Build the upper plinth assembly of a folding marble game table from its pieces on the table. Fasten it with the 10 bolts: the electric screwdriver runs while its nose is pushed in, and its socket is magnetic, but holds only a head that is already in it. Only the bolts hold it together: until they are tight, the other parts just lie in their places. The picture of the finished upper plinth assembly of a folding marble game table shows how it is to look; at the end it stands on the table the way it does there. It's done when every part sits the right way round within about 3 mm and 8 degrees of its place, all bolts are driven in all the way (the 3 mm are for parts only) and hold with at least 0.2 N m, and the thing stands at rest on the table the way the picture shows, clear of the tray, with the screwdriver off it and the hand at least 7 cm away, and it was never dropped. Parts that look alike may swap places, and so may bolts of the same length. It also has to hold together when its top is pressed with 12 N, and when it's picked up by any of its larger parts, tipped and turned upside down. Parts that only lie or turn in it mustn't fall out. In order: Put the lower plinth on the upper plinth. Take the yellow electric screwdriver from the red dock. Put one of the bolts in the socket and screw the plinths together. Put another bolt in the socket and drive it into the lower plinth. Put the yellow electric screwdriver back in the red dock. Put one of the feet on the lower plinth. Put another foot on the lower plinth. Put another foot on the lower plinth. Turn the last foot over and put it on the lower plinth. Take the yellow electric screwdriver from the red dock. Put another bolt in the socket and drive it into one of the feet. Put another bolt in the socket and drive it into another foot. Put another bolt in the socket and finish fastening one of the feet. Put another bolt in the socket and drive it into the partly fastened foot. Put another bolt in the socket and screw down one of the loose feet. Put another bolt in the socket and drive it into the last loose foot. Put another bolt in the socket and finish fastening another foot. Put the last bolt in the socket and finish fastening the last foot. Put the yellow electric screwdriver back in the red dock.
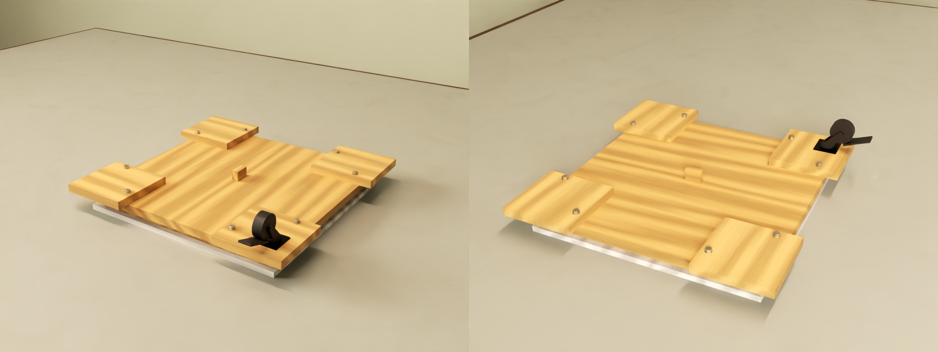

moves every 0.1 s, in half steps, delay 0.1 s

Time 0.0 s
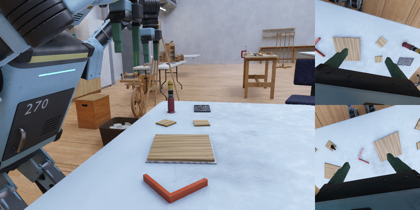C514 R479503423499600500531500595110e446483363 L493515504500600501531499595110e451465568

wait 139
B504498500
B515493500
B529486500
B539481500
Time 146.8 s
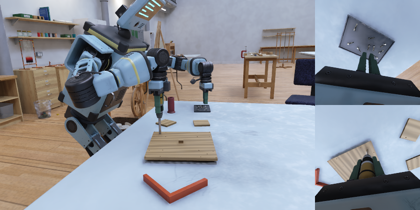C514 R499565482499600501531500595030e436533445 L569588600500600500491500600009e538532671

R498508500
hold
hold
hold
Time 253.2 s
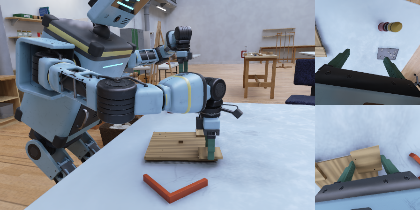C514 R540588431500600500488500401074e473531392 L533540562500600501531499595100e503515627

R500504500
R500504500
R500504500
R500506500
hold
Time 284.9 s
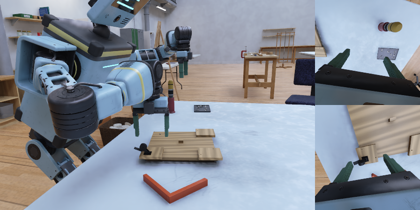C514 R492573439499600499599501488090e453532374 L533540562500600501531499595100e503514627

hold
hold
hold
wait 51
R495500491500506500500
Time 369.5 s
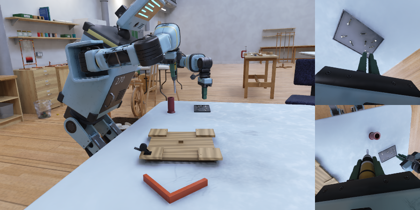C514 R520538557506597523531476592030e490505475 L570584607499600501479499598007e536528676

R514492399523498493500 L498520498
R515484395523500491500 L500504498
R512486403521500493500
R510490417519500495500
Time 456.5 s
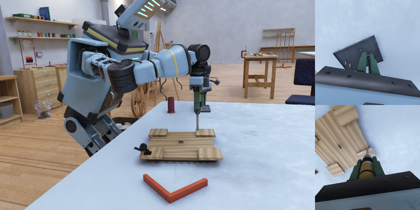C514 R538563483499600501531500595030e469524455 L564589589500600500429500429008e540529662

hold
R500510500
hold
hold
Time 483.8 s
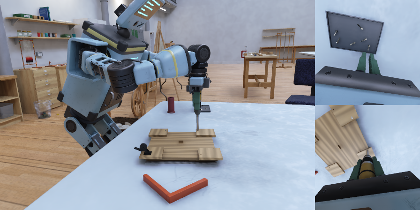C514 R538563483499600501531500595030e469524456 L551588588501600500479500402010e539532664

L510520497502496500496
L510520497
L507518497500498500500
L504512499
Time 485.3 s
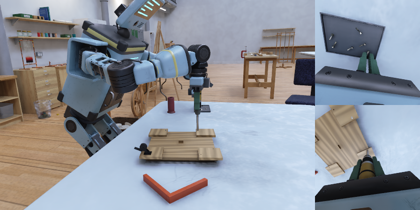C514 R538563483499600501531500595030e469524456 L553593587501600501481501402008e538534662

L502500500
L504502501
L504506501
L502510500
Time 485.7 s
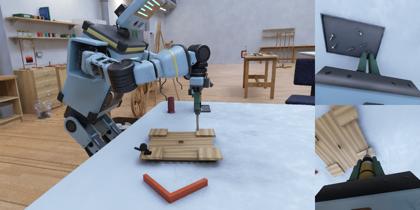C514 R538563483499600501531500595030e469524456 L554593587501600501481501402008e538534663

L502514500
L502514500
L500508500
L500500500500500500492
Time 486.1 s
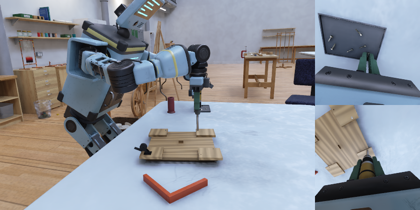C514 R538563483499600500531500595030e469524456 L554595587501600500481500402008e538535663

hold
hold
R500510500
hold
hold
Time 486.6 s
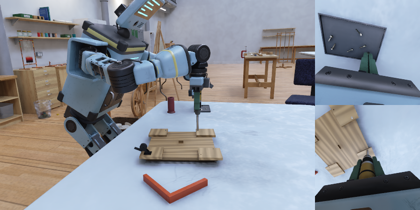C514 R538563483499600501531500595030e469524456 L554595587501600500481501402001e538535663

hold
hold
hold
hold
hold
hold
hold
R500512500
hold
hold
R500512500
R500514500
hold
hold
L502502498
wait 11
R500510500 L500494500
R500506498 L500486500
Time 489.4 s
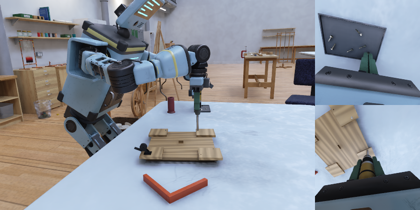C514 R538563483499600500531500595030e469524456 L554595587501600500481501402001e538535663

R500496500 L501474496500492502500
R500484500 L497466493498482502500
R497470504502500500500e499476496 L494464487495466503500
R495450507504500499500 L489466480493448507500
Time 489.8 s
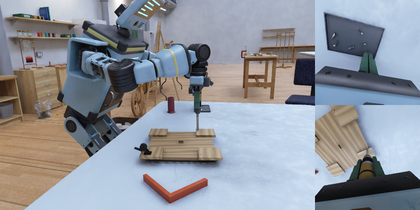C514 R538562483499600501531500595030e469524456 L554590587500600500487500401001e539533663

R489442519508500497500e491462491 L486472472488430510500
R481442534517500496500e484462488 L486484468488418512500
R475442551525500492500 L487490466488412514500
R470446568534500491500 L485490465488410516500
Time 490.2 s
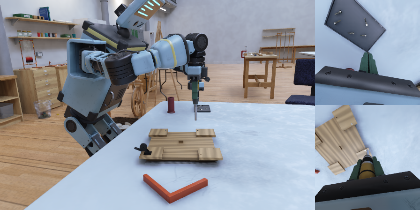C514 R536551487501600508531493595030e467516454 L551584581496600491535493407001e538533662

R464450580538498489500 L482490467489410519500
R463446588540498488500 L485488465491410523500e499516496
R466454582538500489500e476508486 L485488465492412527500
R471466575534500491500 L483488465492412529500
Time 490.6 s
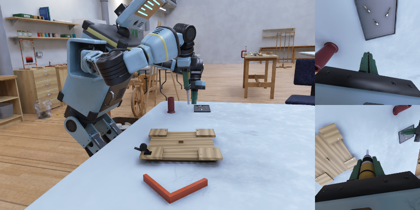C514 R529539504509594533529466589030e462517450 L548582574492597479586496450001e538537661

R479478560525500493500e488520496 L483488465493412531500
R486492542519498497500 L484490467493414533500
R496502526510498497500 L486490468495416536500
R500508514504500499500 L486488468497416538500
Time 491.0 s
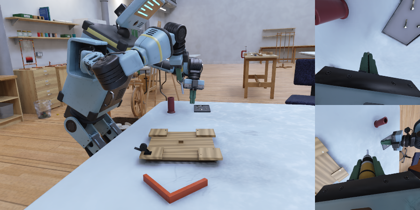C514 R524535516514585550527448581030e459520449 L544579566488594467598517512001e536541660

L485486465496416542500
R500502502 L485486465496418544500e495518491
L485486465497420546500
L484486467499422548500
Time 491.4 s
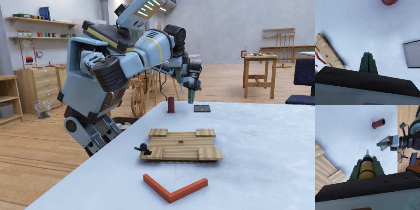C514 R524536518514584552526446580030e459521449 L541577559485588455564543564001e535546657

L484488467501422553500
L484488467500424555500
L482488467500426557500
L482486467502428559500e490522488
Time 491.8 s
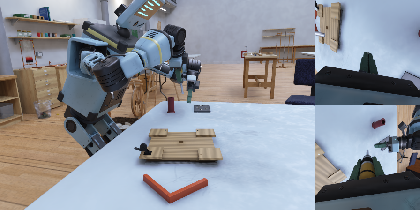C514 R524536518514584552526446580030e459521449 L538574552481582445500556583001e533551655

L484486469503430561500
L484488469503432561500
L484486467503434563500
L485484465503440561500
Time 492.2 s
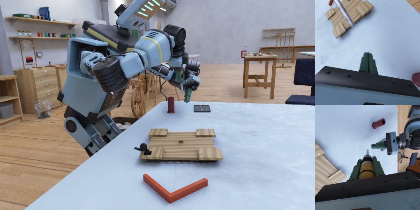C514 R524536518514584552526447580030e459522449 L534571545478573436437539567001e530556652

L486482468503450553500
L488484472502460543500
L493484481502474527500
L495486489502486514500
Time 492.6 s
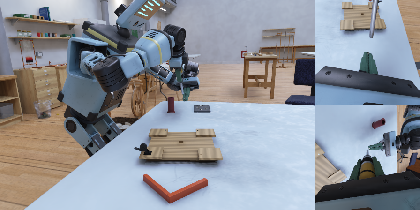C514 R524536518514584552526447580030e459521449 L531567538477565428407507536001e528561647

L497490493
hold
hold
hold
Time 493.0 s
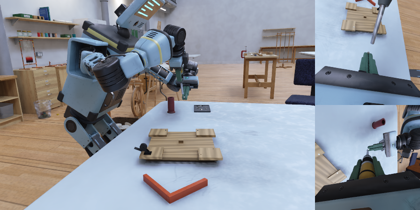C514 R524536518514584552526446580030e459522449 L531565536477564427405501531001e528561645

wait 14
R503504505
R508514515
R511520520
R510516516
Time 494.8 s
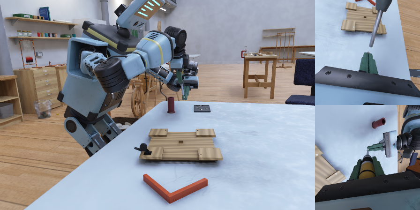C514 R525538520514585552526447580030e460522450 L531565536477565427405501531001e528561645

R507510509
L500498500
hold
hold
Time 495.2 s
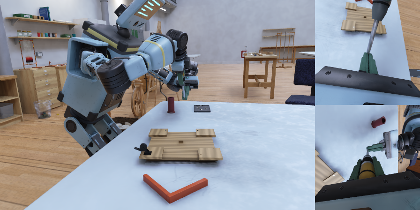C514 R527540522514584552526447580030e462524451 L531565536477565427405501531001e528561645

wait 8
R498498498
hold
hold
hold
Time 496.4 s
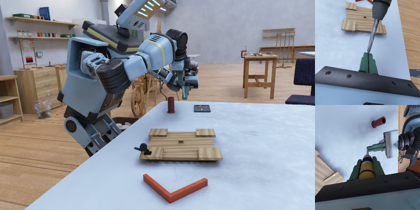C514 R526540522514584552526447580030e462524451 L531565536477564427405501531001e528561645

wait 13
R498500500
R500502502
R501506504
R501510506
R501510506
R501510506
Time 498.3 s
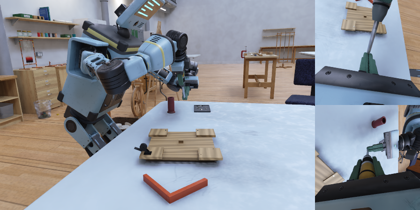C514 R527541522514584552526446580030e462524451 L531565537477565428405500531001e528561645

R501508506
hold
R499508504
R501508504
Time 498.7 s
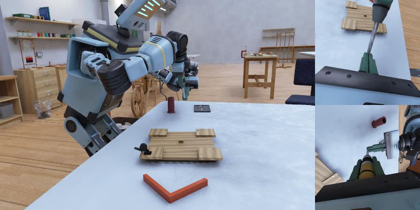C514 R527542523514585552526447580030e462524451 L531566537477565428405500531001e528561646

R501508504
hold
R499508504
R501508506
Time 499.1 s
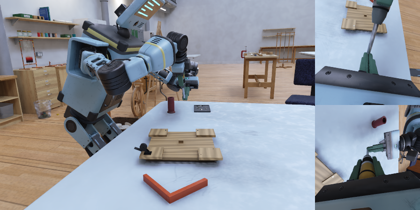C514 R527542523514584552526447580030e462525452 L531566537477565428405500531001e528561646

hold
hold
R499508504
hold
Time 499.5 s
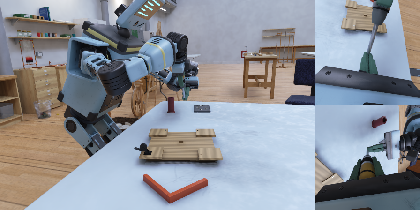C514 R527543523514585551526447580030e462525452 L531566537477566428405500531001e528561646

hold
hold
hold
Re514550518
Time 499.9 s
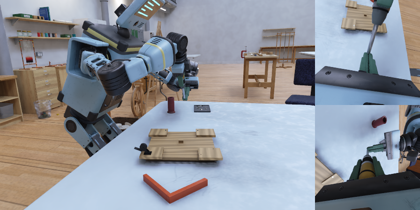C514 R527543523514585552526447580030e462525452 L531566537477566428405500531001e528561646

R501504504
R502502502
R500496500 L499492496496500499514
R498498500 L497494495498500502508
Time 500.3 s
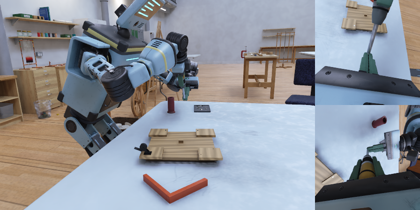C514 R527542523514585551526447580030e464531454 L531566537477566428405500530001e528561646

L497494495498500502500
hold
R500498500
R499494496
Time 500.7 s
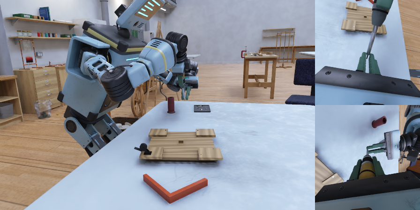C514 R527542523514585552526447580030e464531454 L531565536477565427405500530010e528561645

R497490492 L500498502
R490488482498500500500 L503496508500500498500
R482488471492500501500 L506492517501504496500
R468492457485500504500 L509488523498512488500e509482521
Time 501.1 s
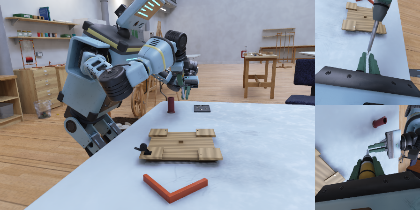C514 R525541521514585551526448581030e463530453 L531564537477565427405501531009e528561646

R458498443481500507500 L510490530497522477500
R447506430477500509500 L512496532497536463500
R440514423472500510500 L514502532495548451500
R437514416470500510500 L516506533494556441500
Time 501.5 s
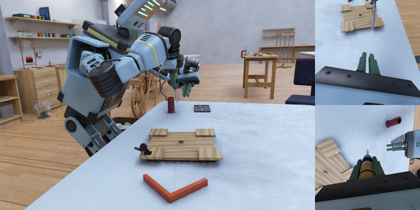C514 R515541508510592537529462588030e455526448 L533563544477568431416521549009e530557650

R437516414470500510500 L514510532495562437500
R437516414470500510500 L514514532495566437500
R439518421470500512500 L516512531495570439500
R445522432474500510500 L518514531496572441500
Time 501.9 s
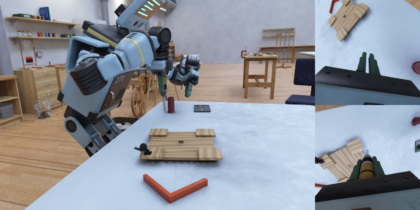C514 R502545489503599516531484594030e443522443 L536565551479576438464553577009e532552655

R458528443479500507500 L518512531496572443500
R469532459485500504500 L516514531496574445500
R479532477492500503500 L516512531496574445500
R490526488 L516512531497576447500
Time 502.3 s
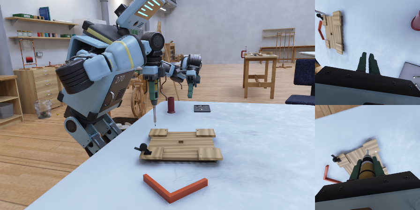C514 R494551479498600502531499595030e432521441 L540568557481583447531556576009e534548658

R499518496 L514514532499578449500e508476513
R500508500 L516514533499580453500
L516514533501580454500
L516514533500580456500
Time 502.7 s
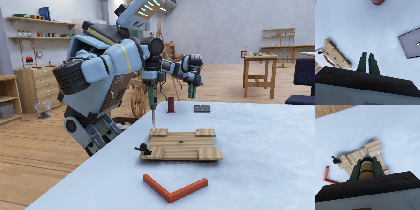C514 R493555478498600501531500595030e429521441 L544571564484588456584535541009e535544661

L516514533502582458500
L516512533501584462500
L516510533503586464500
L516514533503586464500
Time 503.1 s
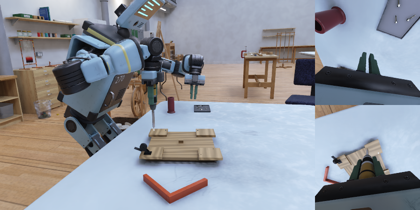C514 R493555478498600501531500595030e429521441 L547574571487593465598507482009e536541663

L516512531503586466500e505480509
L514512532504588470500
L516512533506588473500
L516514531506588475500
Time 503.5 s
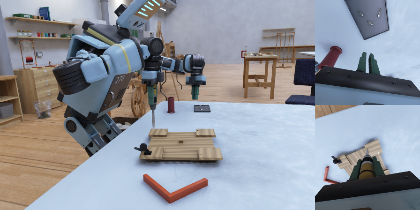C514 R493555478498600501531500595030e429521441 L550577578491597476567488426009e537537665

L516512531507590477500
L516510531509590479500
L516510531509590481500e503480507
L516510533508590485500
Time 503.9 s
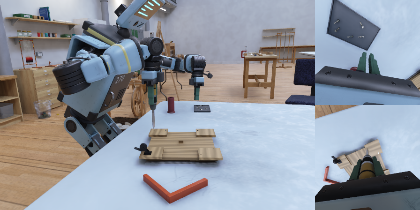C514 R493555478498600501531500595030e429521441 L554579585494599487505487401009e537535666

L516512533510590487500
R500500500 L514516530510586489500
L515520524509576491500
L511524520507560493500
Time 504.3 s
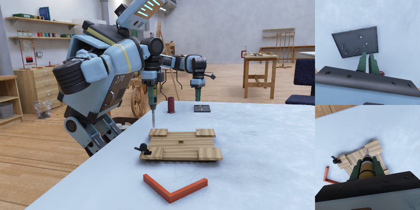C514 R493555478498600501531500595030e429521441 L557582591497600497443496418009e537532667

L508526513505542495500
L505526509503522496500
L504522503500508498500
L500512500500502500500
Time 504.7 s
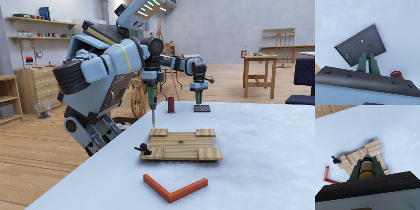C514 R493555478498600501531500595030e429521441 L559587594501600500423501436009e537533668

hold
hold
L500500500
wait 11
R500504500
R498514500
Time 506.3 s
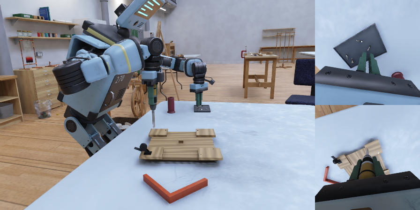C514 R493555478498600501531500595030e429521441 L559588594500600500423500436009e537533668

R496516499
hold
R500500500
hold
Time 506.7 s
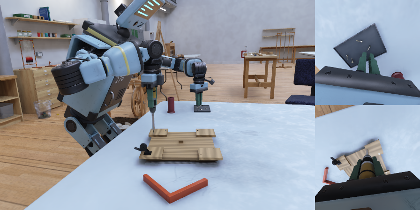C514 R492557478498600501531500595030e428522441 L559588594500600500423500436009e537533668

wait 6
R500500500
hold
R500502500
R500502500
R500502500
R500502500
